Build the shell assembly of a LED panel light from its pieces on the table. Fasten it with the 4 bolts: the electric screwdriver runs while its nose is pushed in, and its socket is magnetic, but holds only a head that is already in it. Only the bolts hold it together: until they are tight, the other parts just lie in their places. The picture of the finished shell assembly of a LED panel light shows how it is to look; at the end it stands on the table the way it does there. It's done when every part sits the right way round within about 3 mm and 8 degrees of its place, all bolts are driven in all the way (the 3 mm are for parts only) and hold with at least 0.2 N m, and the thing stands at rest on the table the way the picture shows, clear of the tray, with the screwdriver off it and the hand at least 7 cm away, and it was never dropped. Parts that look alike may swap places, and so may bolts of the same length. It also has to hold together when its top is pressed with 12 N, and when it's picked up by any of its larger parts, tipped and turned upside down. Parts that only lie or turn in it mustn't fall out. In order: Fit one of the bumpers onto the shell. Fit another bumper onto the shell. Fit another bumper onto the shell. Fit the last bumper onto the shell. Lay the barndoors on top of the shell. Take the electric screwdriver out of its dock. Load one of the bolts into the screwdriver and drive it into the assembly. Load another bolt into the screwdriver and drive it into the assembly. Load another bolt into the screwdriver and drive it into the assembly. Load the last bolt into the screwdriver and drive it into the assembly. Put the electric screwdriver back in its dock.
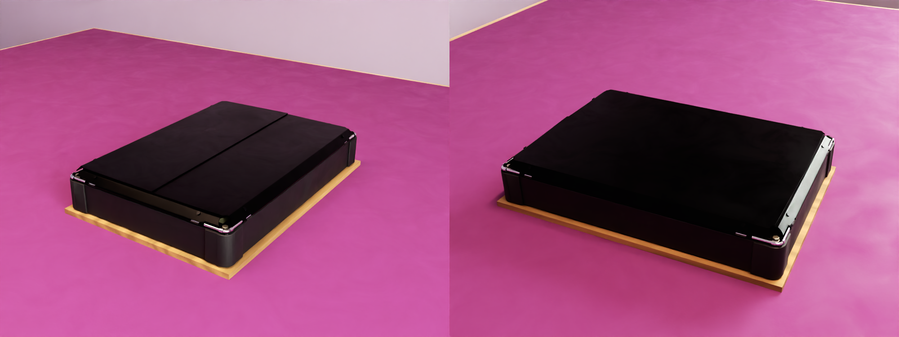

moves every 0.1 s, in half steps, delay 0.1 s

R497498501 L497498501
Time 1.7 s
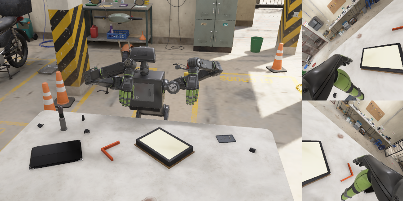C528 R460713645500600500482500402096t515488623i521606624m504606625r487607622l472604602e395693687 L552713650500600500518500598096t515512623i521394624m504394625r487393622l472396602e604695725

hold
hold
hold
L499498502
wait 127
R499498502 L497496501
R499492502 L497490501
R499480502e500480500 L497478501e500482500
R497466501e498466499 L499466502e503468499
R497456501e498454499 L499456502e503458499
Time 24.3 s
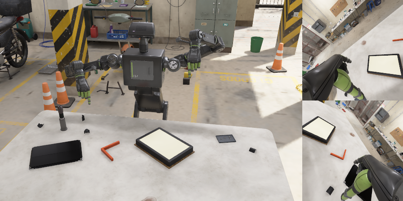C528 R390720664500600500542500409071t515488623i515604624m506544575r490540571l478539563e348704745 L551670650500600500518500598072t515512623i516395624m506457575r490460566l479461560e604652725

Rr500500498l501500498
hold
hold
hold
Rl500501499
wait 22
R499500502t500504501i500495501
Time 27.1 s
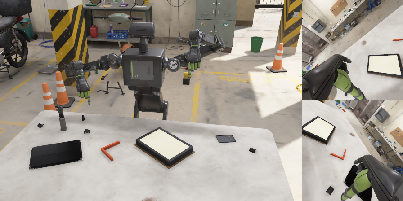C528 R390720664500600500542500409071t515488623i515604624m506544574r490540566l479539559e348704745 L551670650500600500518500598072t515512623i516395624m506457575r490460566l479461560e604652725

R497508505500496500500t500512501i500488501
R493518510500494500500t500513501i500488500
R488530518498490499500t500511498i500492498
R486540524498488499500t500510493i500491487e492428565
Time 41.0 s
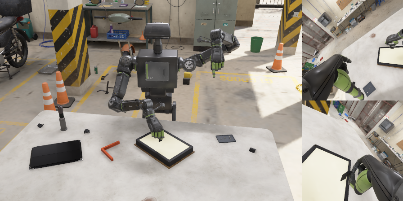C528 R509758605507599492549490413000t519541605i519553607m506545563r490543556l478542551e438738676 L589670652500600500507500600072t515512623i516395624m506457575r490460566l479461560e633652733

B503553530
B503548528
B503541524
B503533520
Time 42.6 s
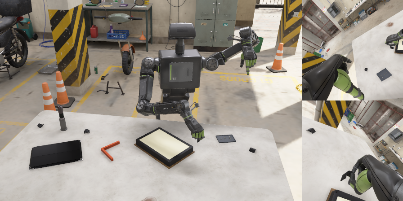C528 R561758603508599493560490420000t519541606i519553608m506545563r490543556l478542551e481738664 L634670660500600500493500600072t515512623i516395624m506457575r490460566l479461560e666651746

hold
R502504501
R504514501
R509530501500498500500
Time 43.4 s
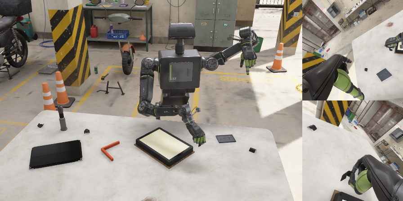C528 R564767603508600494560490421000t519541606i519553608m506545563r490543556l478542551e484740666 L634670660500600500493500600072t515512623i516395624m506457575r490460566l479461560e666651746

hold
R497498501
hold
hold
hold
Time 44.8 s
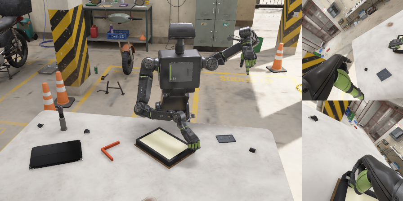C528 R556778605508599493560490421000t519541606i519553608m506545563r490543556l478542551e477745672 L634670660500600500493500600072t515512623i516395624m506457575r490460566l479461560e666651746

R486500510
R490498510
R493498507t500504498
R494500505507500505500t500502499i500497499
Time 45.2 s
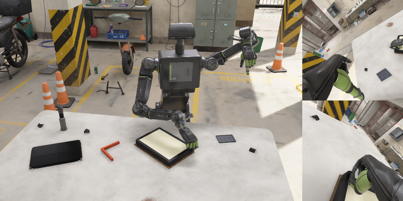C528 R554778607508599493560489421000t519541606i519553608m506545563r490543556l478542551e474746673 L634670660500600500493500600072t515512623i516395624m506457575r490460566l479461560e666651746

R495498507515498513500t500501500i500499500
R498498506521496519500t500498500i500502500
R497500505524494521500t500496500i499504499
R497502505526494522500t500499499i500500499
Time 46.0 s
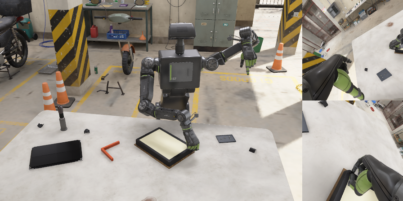C528 R552779609483596521562527427001t519536606i518560608m506544563r490542556l478542551e486736663 L634670660500600500493500600072t515512623i516395624m506457575r490460566l479461560e666651746

R496498502523494523500t499493500i500504500m500500506r500498506l501498505
R502494501519496518500t499494500i500503500m500500505r500499505l500499505
R503494499509498508500t500498500i500501500m500500504r500499505
R506496502503500502500t499498500i499502500
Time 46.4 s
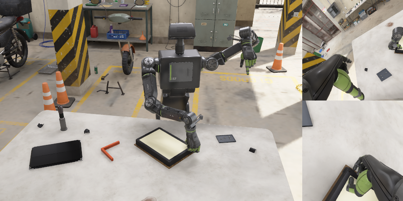C528 R551779610467587536559549435014t518526606i518567608m506544572r490540563l479539558e496729658 L634670660500600500493500600072t515512623i516395624m506457575r490460566l479461560e666651746

R509498508503500502500e512488493
R514498519504498505500m500500501
R521498529505498506500i500501500e513486495
R519498530505500503500
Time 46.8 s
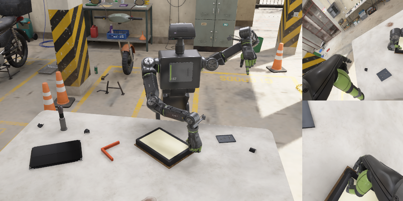C528 R554779612464585539558553437017t517525606i517569608m506544574r490540566l479539559e499727658 L634670660500600500493500600072t515512623i516395624m506457575r490460566l479461560e666652746

R505498518e498490496
R493500507
R490498500
R489500502
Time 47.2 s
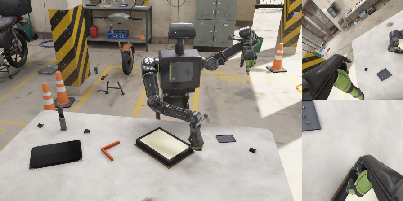C528 R556779616463584540557555439017t517525606i517570608m506544574r490540566l479539559e499725657 L634670660500600500493500600072t515512623i516395624m506457575r490460566l479461560e666651746

R491500503
R492502504
hold
R493500503
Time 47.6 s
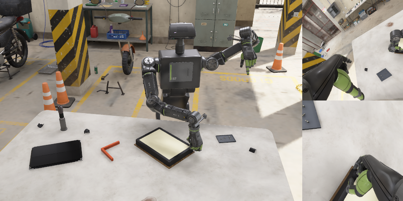C528 R555779616463584540557555439018t517525606i517571607m506544574r490540566l479539559e497725657 L635670660500600500493500600072t515512623i516395624m506457575r490460566l479461560e666651746

Ri500498501
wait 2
Ri500498500
R494502501
hold
R494500501i499498500
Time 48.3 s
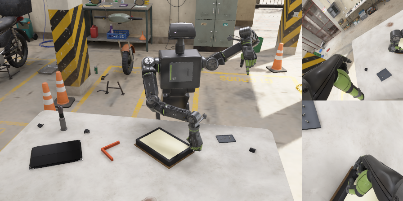C528 R555779616463584540557555439018t517524606i517570608m506544574r490540566l479539559e497725657 L634670660500600500493500600072t515512623i516395624m506457575r490460566l479461560e666651746

hold
hold
Ri500498500
hold
hold
hold
hold
hold
hold
hold
Ri499499500
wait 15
Ri499500500
hold
hold
hold
hold
hold
hold
hold
hold
hold
hold
hold
hold
hold
hold
Ri499499501
hold
hold
Ri500499501
hold
hold
hold
Ri499500500
hold
hold
hold
hold
hold
Ri500500499
hold
hold
hold
L502504501500498500500t500490501i499515501
R497498501i499499501 L507516500498494499500t500488501i499517499
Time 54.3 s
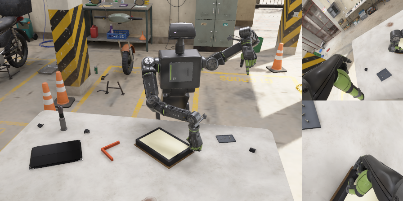C528 R554779616463584541557555439017t517524606i517570607m506544574r490540566l479539559e497725657 L634670660500600500493500600072t515512623i516395624m506457575r490460566l479461560e666651746

R498500499 L517536500497490498500t500487500i500514495
R501498498 L529560496495482497500t500490496i501513483
R503496499 L537576496495478497500t500489490i501511485
R506492499e506488495 L538578497495476497500t500488484i501509490
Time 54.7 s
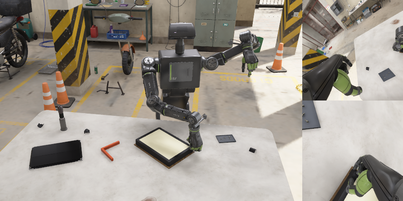C528 R555779616463584541557555439017t517524606i517569608m506544574r490540566l479539559e498725657 L639678660501600498485502599044t515496623i515417617m506457575r490460566l479461560e670658746

R506486499i500501500 L537576496496478495500t501490487i501503498e519574496
R501474503e493480488 L533574494495478494500t500491494i500502500e503528521
R494462505498500499500 L534576496495476494500t500496501i501507498m500500499r500500499l500500499
R474454506495500494500 L537580499495474494500t501488497i503517494m500500497r500500497l500500497
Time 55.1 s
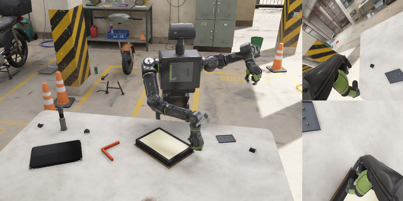C528 R556777615463583541557555439017t517524606i517570608m506544574r490540566l479539559e498722655 L647695658504600495469506595027t516482608i516425608m506457575r490460566l479461560e674672747

R452454513491498492500 L538586497495474494500t502481492i504521490m500500497l501500497
R427460515488500489500 L542588495493474495500t502482491i503515493m500500497r500500497
R412466520487500487500 L545588494493474495500t500507501i498487506m500500502r500500502l500500502
R403472521487500484500 L546590493493472495500i496482509m500500502l500500502e504502483
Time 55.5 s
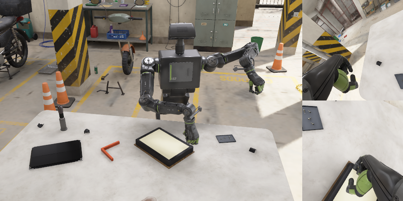C528 R547768617468588534560547435018t517524606i517570608m506544574r490540566l479539559e483723655 L656714657509599492451511587000t518464602i520447599m506457571r490460563l479461557e672669752

R402472520486500485500 L546592490493472495500i497485506m500500502
R400472519486498485500 L546594490495472494500m500500501l500500501
R403468518486498485500 L546594493493472493500m500500501
R403468518486500485500 L548592494493472493500
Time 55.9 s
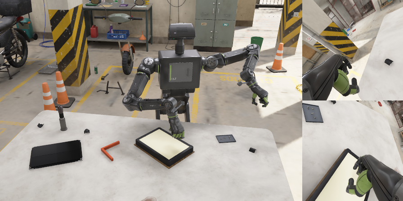C528 R526762621478595523565532431018t517524606i517570608m506544574r490540566l479539559e457726663 L667734654513599490435516575019t517477606i517429608m506457573r490460566l479461559e674673747

R402468520486500485500 L548590494493472495500
R402468520486500485500 L546588493493474495500
R404468519484500484500 L547588496495474494500
R407472519486498485500 L545588494495472494500
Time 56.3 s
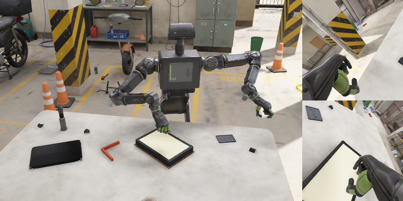C528 R506755624489599512568517428018t517524606i517570608m506544574r490540566l479539559e434722678 L677754652519598488423522560020t517477606i517429608m506457574r490460566l479461560e676683739

R411476517487498487500 L542584492493474495500
R431480513491500489500 L532566493495480497500
R452486511493500493500 L521544497498486496500
R474494506495500497500 L510524500498492496500
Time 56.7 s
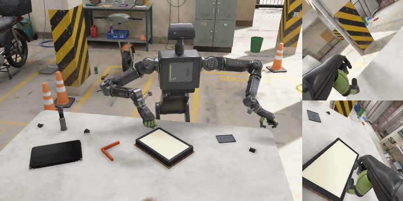C528 R488750627499600502569502428018t517524606i517570608m506544574r490540566l479539559e419714696 L686772651524596488414526544020t517477606i517429608m506457574r490460566l479461560e676697732

hold
hold
R500498500
hold
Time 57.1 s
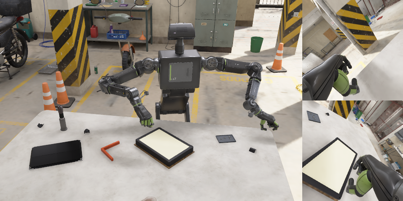C528 R485750628500600500569500428018t517524606i517570608m506544574r490540566l479539559e416711699 L688775651526596488413528541020t517477606i517429608m506457574r490460566l479461560e676700731

B500500499
B500497490
B499493473
R494500501 B498488455
B497485444
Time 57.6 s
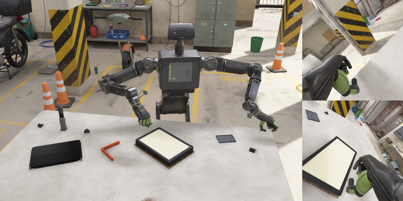C528 R481749630500600500567500426018t517524606i517570608m506544574r490540566l479539559e414711704 L684776645525596487415528544020t517477606i517429608m506457574r490460566l479461560e674700726

B497483441
B497484444
B498488455
B499493473
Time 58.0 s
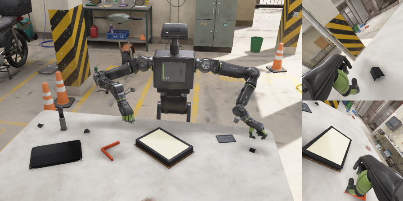C528 R455750643500600500553500415018t517524606i517570608m506544574r490540566l479539559e403711727 L658775624523596483423528558020t517477606i517429608m506457574r490460566l479461560e663700705

R507496500500500500500
hold
hold
R499498502
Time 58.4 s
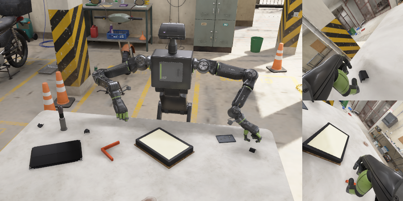C528 R449750647500600500549500413018t517524606i517570608m506544574r490540566l479539559e400711734 L651775619522596482426528561020t517477606i517429608m506457574r490460566l479461560e659700699

hold
hold
hold
hold
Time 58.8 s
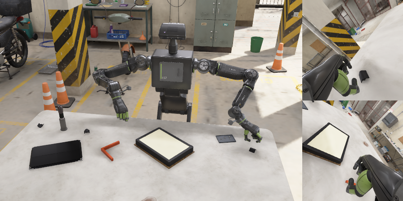C528 R449749647500600500549500413018t517524606i517570608m506544574r490540566l479539559e400711734 L651775619522596482426528561020t517477606i517429608m506457574r490460566l479461560e659700699

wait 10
L498502499
L496516495500496500500
L494528491500492500500
L493534488
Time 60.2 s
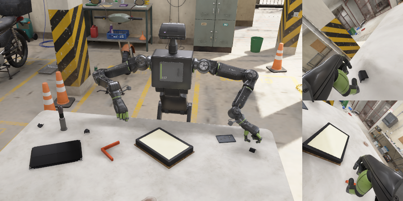C528 R449749647500600500549500413018t517524606i517570608m506544574r490540566l479539559e400711734 L651777618522596483425528560020t517477606i517429608m506457574r490460566l479461560e659702698

L493532488
L495524494
L496516499
L499510502
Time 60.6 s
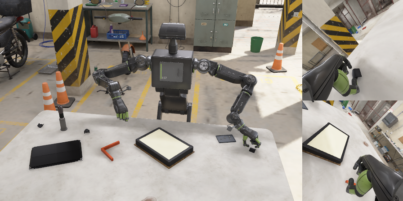C528 R449750647500600500549500413018t517524606i517570608m506544574r490540566l479539559e400711734 L649784616522596483424528559020t517477606i517429608m506457574r490460566l479461560e656708695

L499506502
L499504502
L499504502
hold
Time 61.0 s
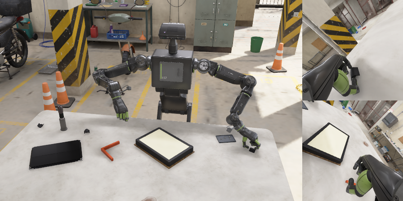C528 R449750647500600500549500413018t517524606i517570608m506544574r490540566l479539559e400711734 L649786616522596483424528559020t517477606i517429608m506457574r490460566l479461560e656710695

L502500501
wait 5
L499500502
hold
L500500500
L503500499
L504500498
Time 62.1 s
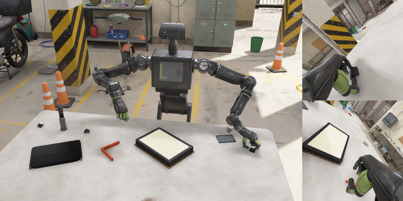C528 R449750647500600500549500413018t517524606i517570608m506544574r490540566l479539559e400711734 L649786615523596483424528559020t517477606i517429607m506457574r490460566l479461560e656710695

L507500497
L507500497
L507502497t500498500i500501501
L508502496t500497500i500503500
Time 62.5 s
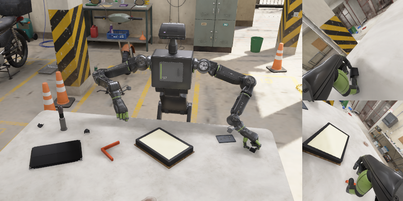C528 R449750647500600500549500413018t517524606i517570608m506544574r490540566l479539559e400711734 L650786615523596483424528559020t517477606i517429607m506457574r490460566l479461560e656710695

L511500495t500492498i501507498m500500498r500499498l500499498
L511500495t500497499i500503499m500500497r500500497l500500497
L511498495m500500497r500500497l500500498
L510494492t500499500i500501501l500500499
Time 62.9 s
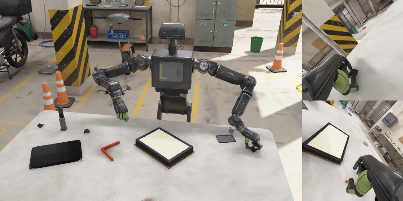C528 R449750647500600500549500413018t517524606i517570608m506544574r490540566l479539559e400711734 L652787614523596483424528559012t517472605i518434606m506457572r490459564l479461558e655710695

L512492493t500498500i500502500
L511494495t501496500i501504500m500500499r500499499l500499499
L511496495t501496499i501505499
L508496496t501495499i501505499m500500499
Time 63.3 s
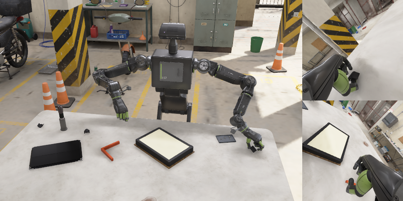C528 R449750647500600500549500413018t517524606i517570608m506544574r490540566l479539559e400711734 L655786612523596483424528559009t517470605i518436606m506457570r490459562l479460556e656710695

Lt500495499i500504499
L499498502506500509500t500495499i500504499m500500499
L499500502517500521500t500495499i500505499r500500499l500500499
L500498500521500529500t501495498i501505499
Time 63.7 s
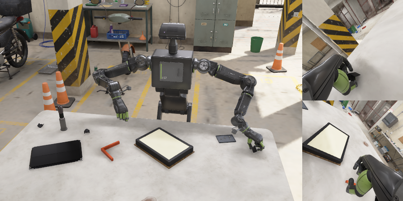C528 R449750647500600500549500413018t517524606i517570608m506544574r490540566l479539559e400711734 L655786612520597485423525559000t518464604i519441605m506457569r490459562l479460556e656709695

L500498500521500529500t501495498i501505499
L499498502515500520500t501494498i501505499m500499499
Lt500494498i501506498r500500499
Lt500492497i501507497
